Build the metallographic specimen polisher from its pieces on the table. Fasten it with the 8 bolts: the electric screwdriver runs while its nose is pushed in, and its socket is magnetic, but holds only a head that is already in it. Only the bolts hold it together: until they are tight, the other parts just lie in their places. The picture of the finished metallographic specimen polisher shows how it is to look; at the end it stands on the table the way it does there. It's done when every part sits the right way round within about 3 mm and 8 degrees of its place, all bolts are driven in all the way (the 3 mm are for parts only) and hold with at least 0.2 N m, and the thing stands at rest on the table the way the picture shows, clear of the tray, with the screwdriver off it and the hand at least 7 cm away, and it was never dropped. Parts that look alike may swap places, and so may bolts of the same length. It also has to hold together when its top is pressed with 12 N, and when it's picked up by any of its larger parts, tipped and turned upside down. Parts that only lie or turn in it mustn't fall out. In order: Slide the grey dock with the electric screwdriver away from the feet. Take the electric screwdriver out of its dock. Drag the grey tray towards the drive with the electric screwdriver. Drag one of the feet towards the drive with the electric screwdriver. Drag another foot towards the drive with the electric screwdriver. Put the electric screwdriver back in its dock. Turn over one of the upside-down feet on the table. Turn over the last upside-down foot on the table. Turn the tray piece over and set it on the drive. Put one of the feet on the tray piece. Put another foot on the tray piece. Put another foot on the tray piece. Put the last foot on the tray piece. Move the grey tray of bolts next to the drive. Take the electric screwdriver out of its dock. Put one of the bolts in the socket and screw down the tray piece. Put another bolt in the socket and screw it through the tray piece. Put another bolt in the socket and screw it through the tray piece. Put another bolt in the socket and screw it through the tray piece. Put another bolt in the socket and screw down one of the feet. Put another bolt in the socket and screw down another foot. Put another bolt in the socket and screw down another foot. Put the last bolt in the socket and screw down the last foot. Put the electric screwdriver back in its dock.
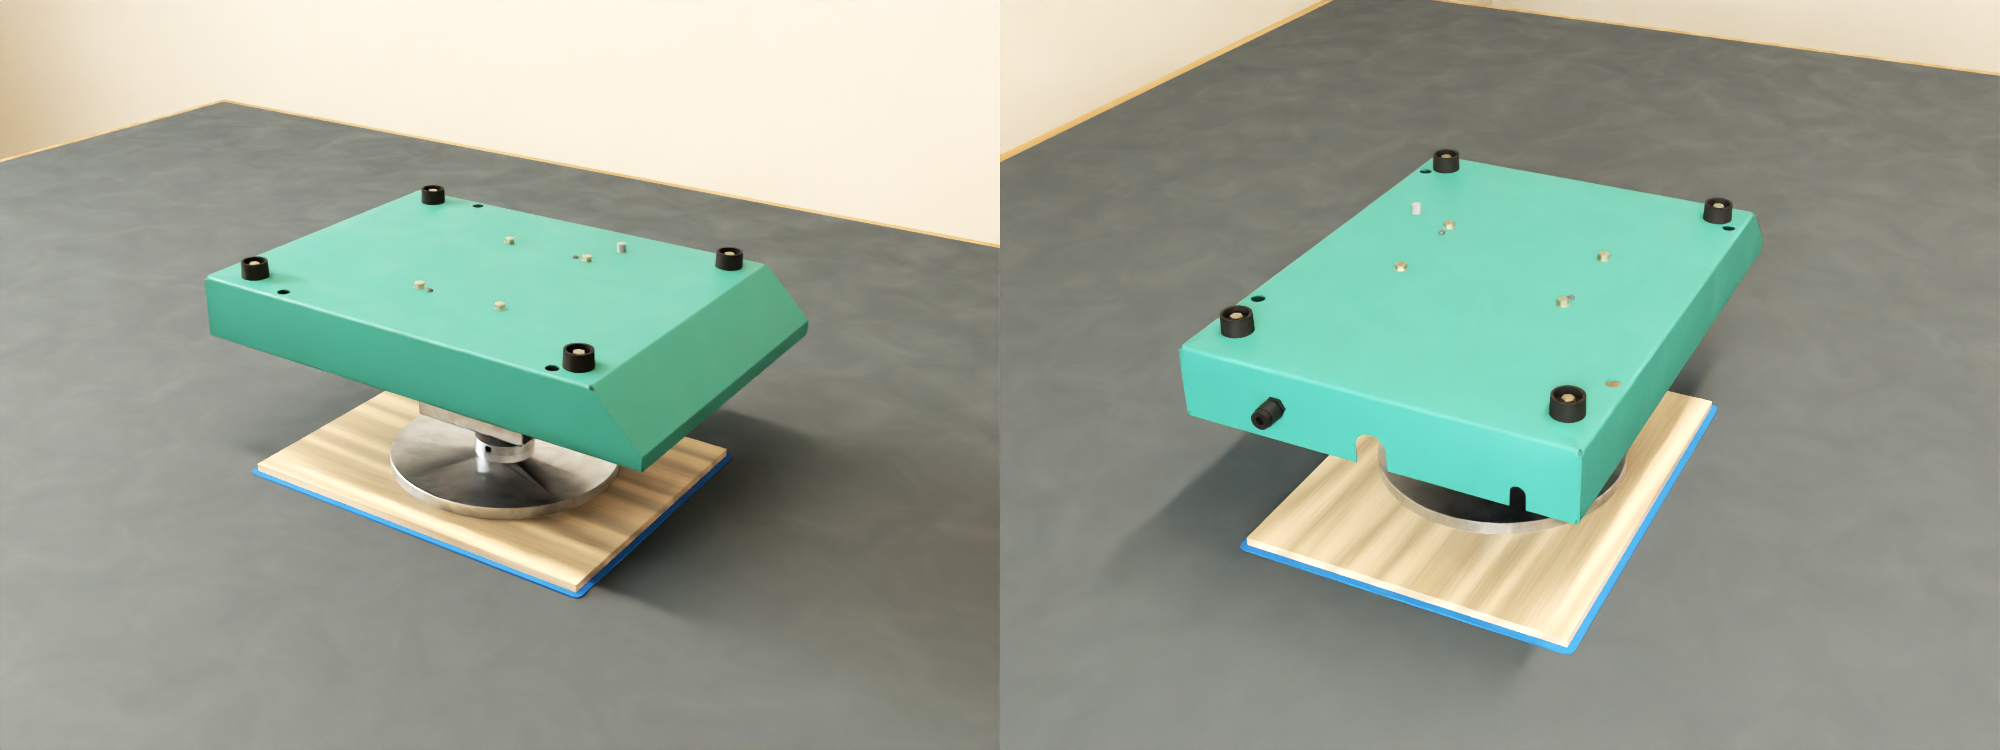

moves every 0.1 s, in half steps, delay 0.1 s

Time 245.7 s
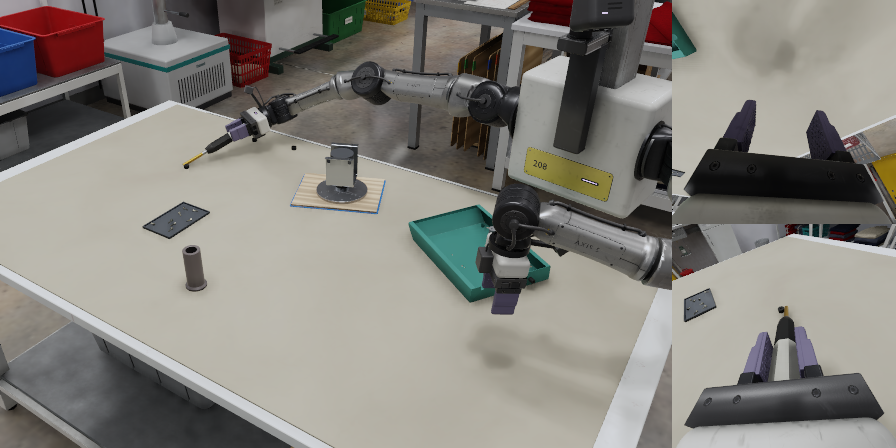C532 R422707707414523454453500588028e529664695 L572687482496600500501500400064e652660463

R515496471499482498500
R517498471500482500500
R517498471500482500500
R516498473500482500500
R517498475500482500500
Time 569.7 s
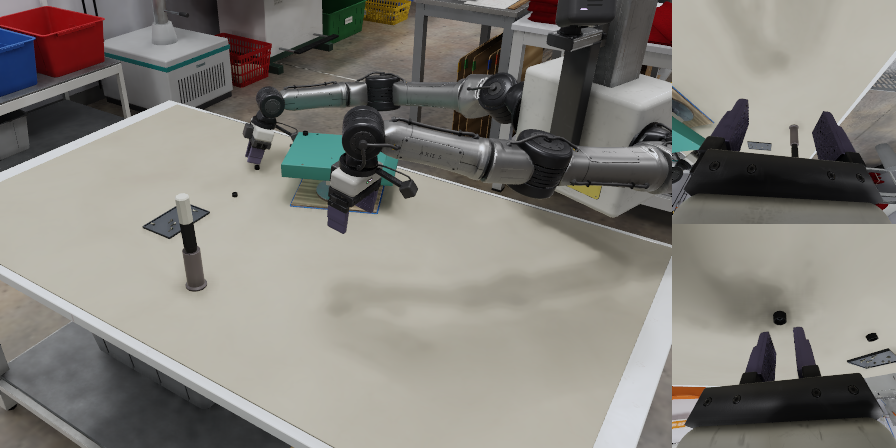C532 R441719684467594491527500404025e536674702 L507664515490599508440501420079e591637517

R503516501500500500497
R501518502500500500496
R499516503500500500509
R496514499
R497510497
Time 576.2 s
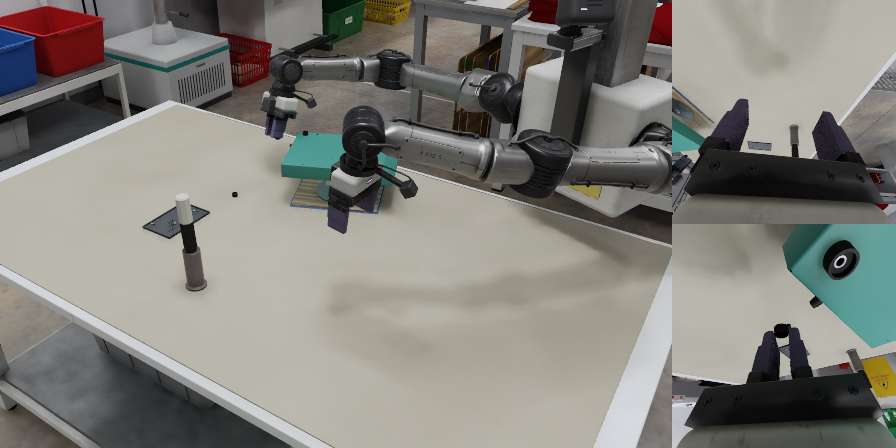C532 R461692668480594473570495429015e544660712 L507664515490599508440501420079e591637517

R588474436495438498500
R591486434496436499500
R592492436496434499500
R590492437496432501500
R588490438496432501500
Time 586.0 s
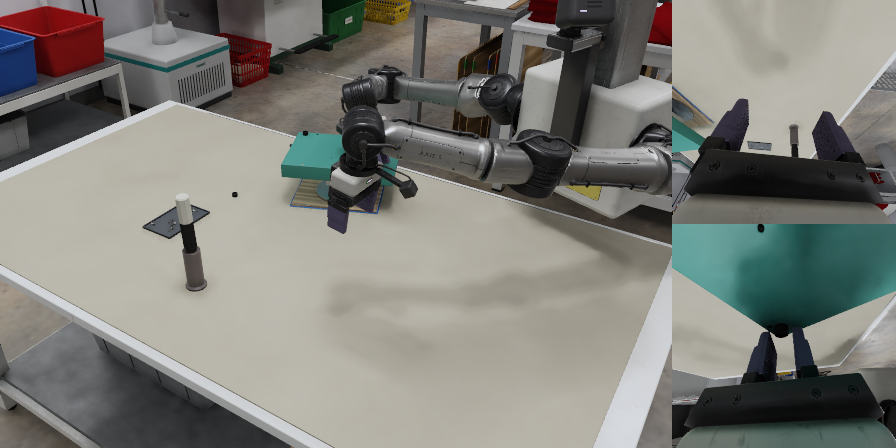C532 R529691620528594480557500582023e537669705 L507664515490599508440501420079e591637517

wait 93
R500492500
R502482499
R501466497
R502454499
R501444502
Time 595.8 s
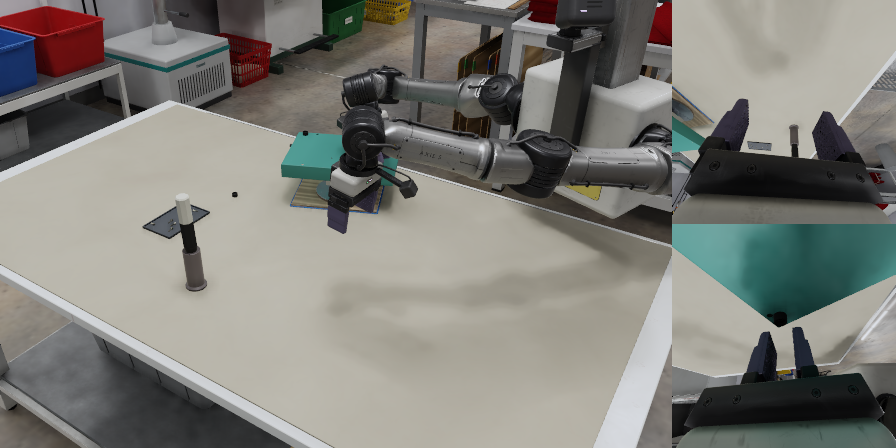C532 R530686620528594480557500582023e537669704 L507664515490599508440501420079e591637517

R500440506
R499450504
R500468500
R499484498
hold
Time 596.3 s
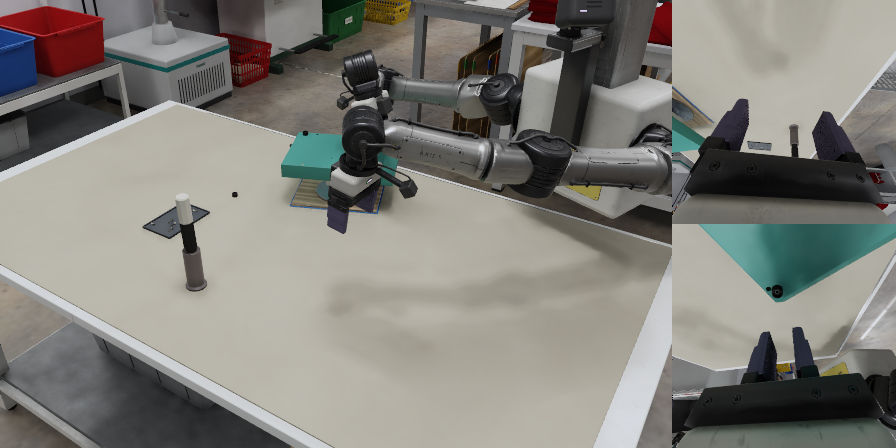C532 R530674620528594480557500582023e533668700 L507664515490599508440501420079e591637517

hold
hold
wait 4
B501500498
B503501488
B507503473
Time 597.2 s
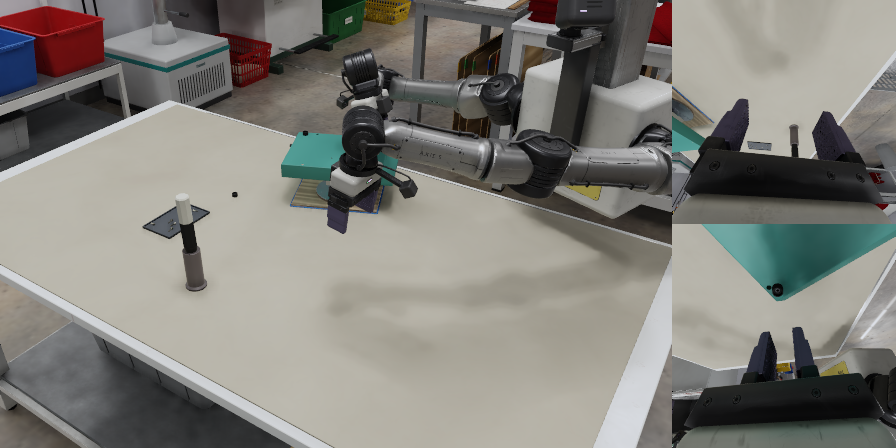C532 R529674621528594480558500582023e533669700 L507664515490599508440501420079e591637517

B511504458
B515506445
R498498501 B518508435
B519509429
B519510427
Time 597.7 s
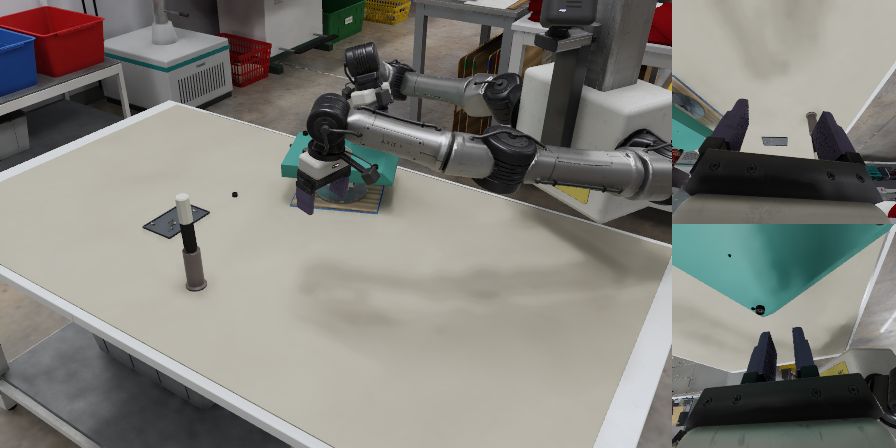C532 R530673634524594476570500571023e547668712 L491664534492599510428501431079e574637523

B518511429
B516511434
B513510443
B510508455
B506506470
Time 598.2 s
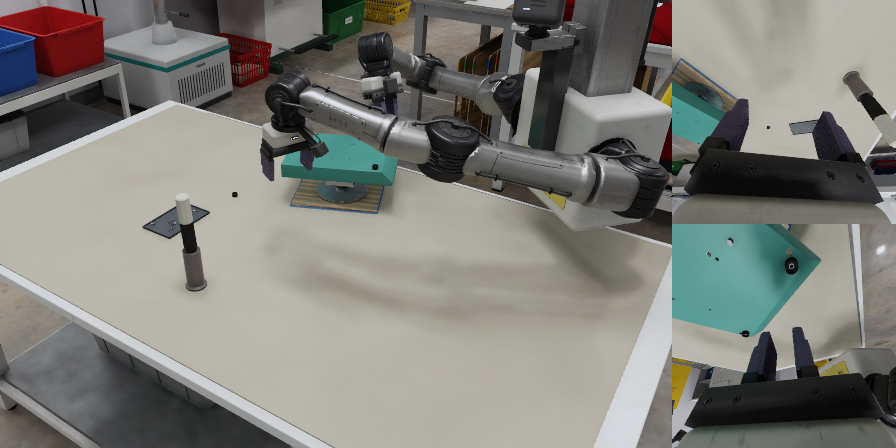C532 R537673653517594470586501552023e572668724 L474664566494599511413501451079e552637534

B502503485
B502502491
B504503483
B506507467
B509510452
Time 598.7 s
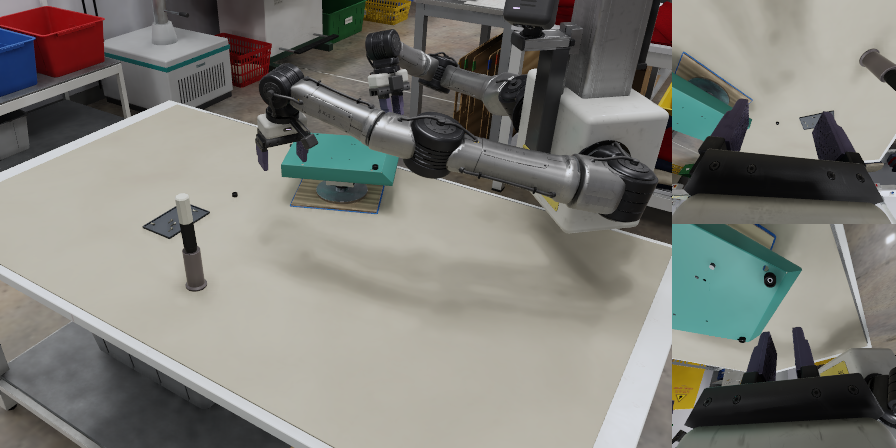C532 R541673659515594469589500545023e581669727 L471664576495599512409501458079e546637539

B512513440
B512516432
B512517427
B512518426
B510518429
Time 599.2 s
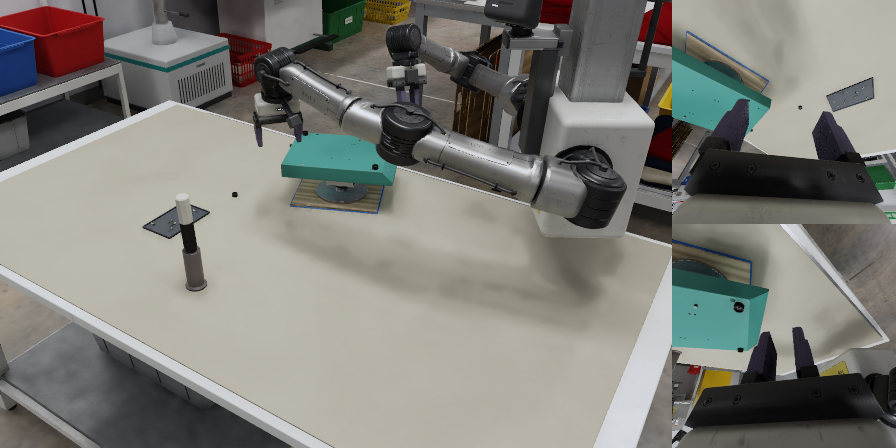C532 R554673671508594467597501524023e608668729 L468664606498599513402501479079e533637553

B509517435
B507514444
B504511457
B502508470
B501504486
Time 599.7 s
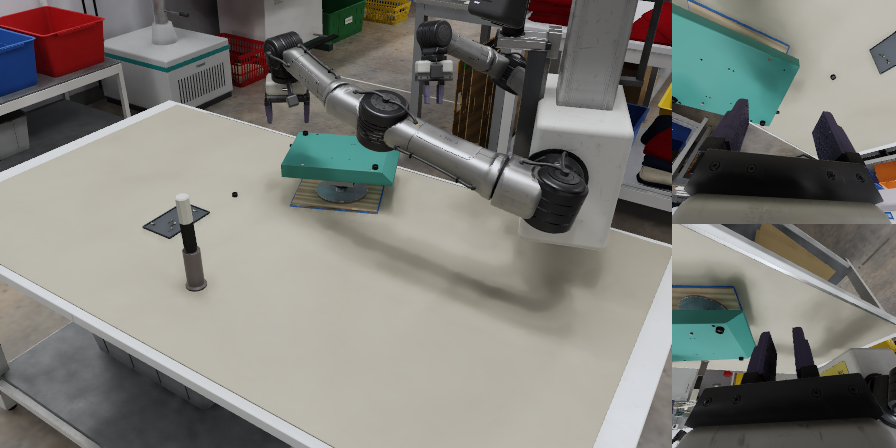C532 R571673679500594466600501502023e637668723 L473664634501599513400501501079e525637568

B501503491
B502505482
B503509465
B503514450
B504518439
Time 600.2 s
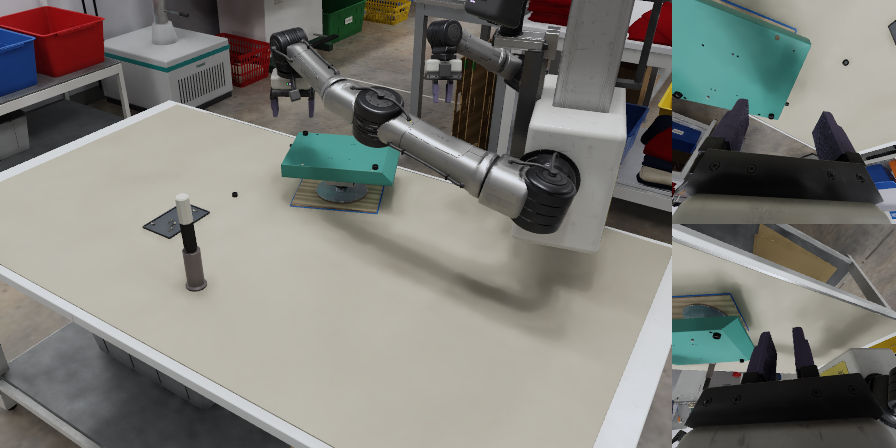C532 R577673681498594466600500495023e646669719 L476664644502599513400500508079e523637573

B504521431
B503522427
B502522427
B501521432
B499519439
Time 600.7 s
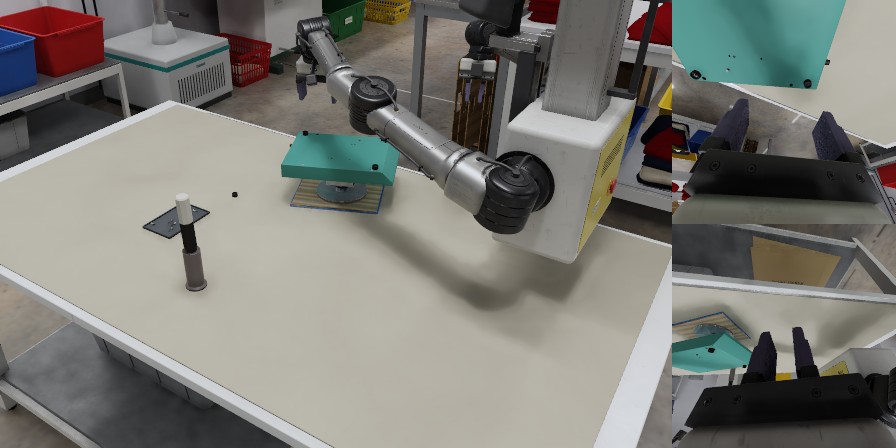C532 R600673680489594467596501470023e677668701 L493664669505599512405501533079e522637590

B498515450
B499511463
B500506479
B499502490
B499503487
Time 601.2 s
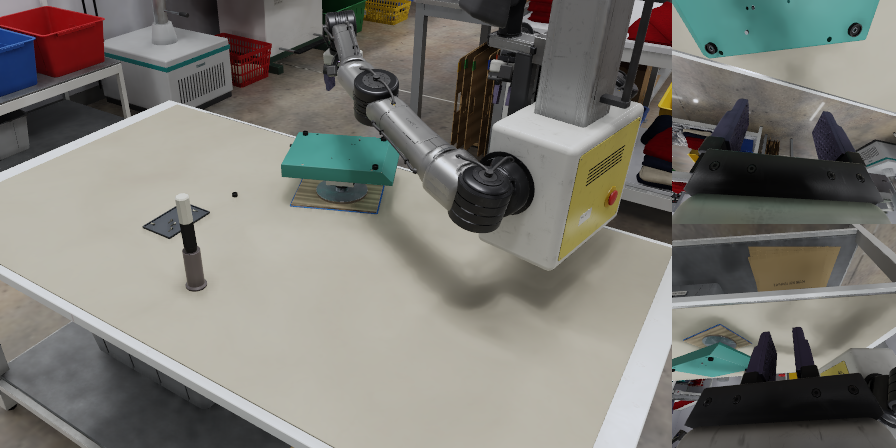C532 R617673676484594470589500455023e695668684 L509664683507599511412501548079e524637600

B499508473
B498513457
B496516444
B494519435
B493520429
